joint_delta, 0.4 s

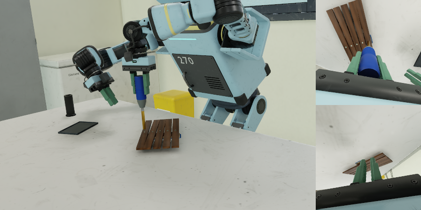R joints 100 27 -67 87 99 -81 125, 528 -41 108, -20 54 -82, -94 -34 0, 12. L joints 146 32 -115 97 110 -77 77, 532 164 178, 0 -1 -100, 33 -94 1, 36. Torso joints 356. Base. Camera 1299 1244 453, -59 -77 -24, -78 63 -8

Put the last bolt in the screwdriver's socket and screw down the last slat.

R500500500500500500500500 L496500499501496504502464 B500500500
